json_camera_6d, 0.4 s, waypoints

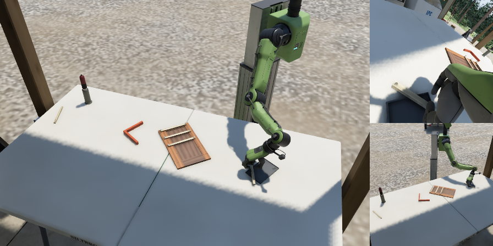R 331 226 1531, -1 76 65, -100 -4 4, 7, tips 17 31 107, 18 63 108, 7 43 74, -10 40 66. Base. Camera 1197, -1 -76 -65
{"arm": {"position": [0.331, 0.226, 1.531], "rotation": [-0.053, 0.646, -0.762, -0.999, -0.038, 0.037], "gripper": 0.007, "thumb": [0.017, 0.031, 0.107], "index": [0.018, 0.063, 0.108], "middle": [0.007, 0.043, 0.074], "ring": [-0.010, 0.040, 0.066]}, "base": [0.000, 0.000, 0.000]}

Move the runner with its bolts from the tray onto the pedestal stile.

{"arm": {"position": [0.335, 0.247, 1.546], "rotation": [-0.043, 0.648, -0.760, -0.999, -0.012, 0.047], "gripper": 0.007, "thumb": [0.017, 0.031, 0.107], "index": [0.018, 0.063, 0.108], "middle": [0.007, 0.043, 0.074], "ring": [-0.010, 0.040, 0.066]}, "base": [0.000, 0.000, 0.000]}
